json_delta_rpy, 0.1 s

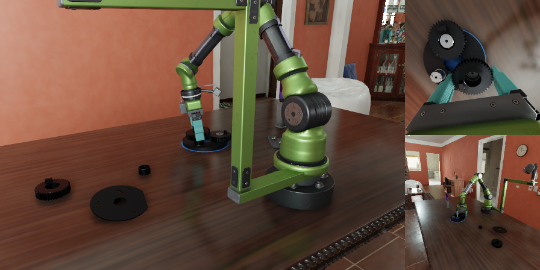R 405 51 818, -7 -14 -99, -92 40 0, 83. Camera -494 604 1175, 80 -51 -33, -54 -84 0

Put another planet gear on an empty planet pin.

{"arm": {"position": {"x": 0.1, "y": 0.0, "z": -2.0}, "grip": 0.78}}
